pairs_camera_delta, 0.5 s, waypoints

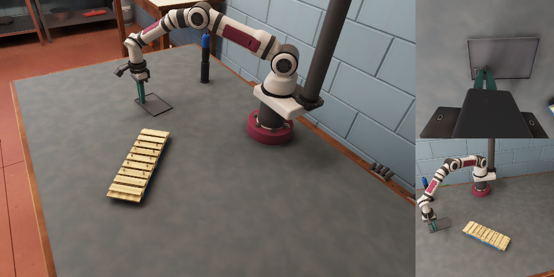R -275 -161 1189, -4 75 66, 57 56 -60, 6. Camera 685, 4 -75 -66

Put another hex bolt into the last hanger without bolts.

position x=+1 y=-24 z=-23 rotation rx=+0.4 ry=-0.1 rz=-0.5 grip=-6
